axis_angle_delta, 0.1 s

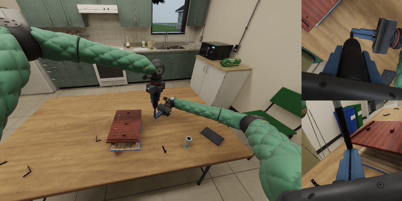R 689 -142 927, -57 81 -12, 82 58 0, 1. L 683 -134 1087, 0 1 -100, 49 -87 -1, 36. Base. Camera 152 -19 1490, 79 -13 -60, -16 -99 0

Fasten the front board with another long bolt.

right position: 0.0 0.0 0.0; rotation: 0.75 0.62 -0.20 0.1; gripper: 0.0
left position: 0.0 0.1 0.1; rotation: -0.02 0.01 -1.00 29.0; gripper: 0.0
base: 0.0 0.0 0.0
